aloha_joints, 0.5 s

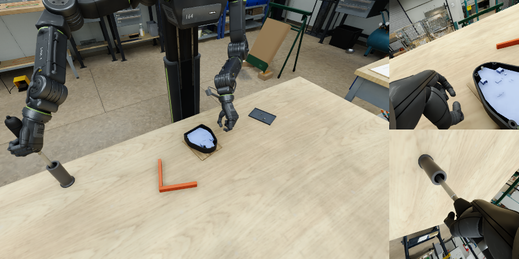R joints 37 85 -68 68 32 -33 -24, 400 -783 205, -7 -95 -30, 79 13 -60, 0, tips 32 55 85, 17 32 58, 5 30 57, -8 28 53, -19 32 46. L joints 19 -2 -51 79 -9 -58 68, 486 -108 44, 3 -34 -94, -100 -8 0, 5, tips 14 -27 91, 15 -51 92, 6 -37 62, -9 -34 56, -18 -33 50. Torso joints 802. Base. Camera 947 -495 617, -63 34 -70, 49 87 -1
[0.339, -0.030, -0.886, 1.384, -0.162, -1.007, 1.179, 0.06, 0.014, -0.027, 0.091, 0.015, -0.051, 0.092, 0.006, -0.037, 0.062, -0.009, -0.034, 0.056, -0.018, -0.033, 0.050, 0.653, 1.492, -1.181, 1.195, 0.550, -0.575, -0.415, 0.00, 0.032, 0.055, 0.085, 0.017, 0.032, 0.058, 0.005, 0.030, 0.057, -0.008, 0.028, 0.053, -0.019, 0.032, 0.046, 0.802, 0.000, 0.000, 0.000]

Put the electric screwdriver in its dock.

[0.338, -0.031, -0.887, 1.374, -0.164, -0.996, 1.182, 0.06, 0.015, -0.027, 0.090, 0.015, -0.051, 0.091, 0.006, -0.037, 0.062, -0.009, -0.034, 0.055, -0.018, -0.033, 0.049, 0.639, 1.347, -1.281, 1.016, 0.394, -0.477, -0.227, 0.00, 0.028, 0.062, 0.081, 0.017, 0.036, 0.042, 0.005, 0.037, 0.044, -0.008, 0.036, 0.037, -0.015, 0.029, 0.046, 0.805, 0.000, 0.000, 0.000]
